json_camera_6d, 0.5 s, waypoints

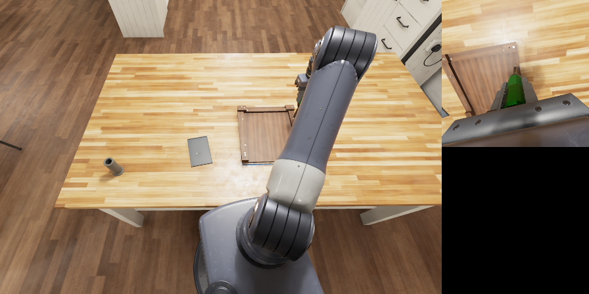R 356 -209 887, 0 52 85, 99 -13 8, 30. Base. Camera 1581, 0 -51 -86
{"arm": {"position": [0.356, -0.209, 0.887], "rotation": [-0.156, -0.843, 0.515, 0.988, -0.133, 0.080], "gripper": 0.030}, "base": [0.000, 0.000, 0.000]}

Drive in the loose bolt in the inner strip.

{"arm": {"position": [0.355, -0.203, 0.899], "rotation": [-0.158, -0.843, 0.515, 0.987, -0.135, 0.082], "gripper": 0.000}, "base": [0.000, 0.000, 0.000]}
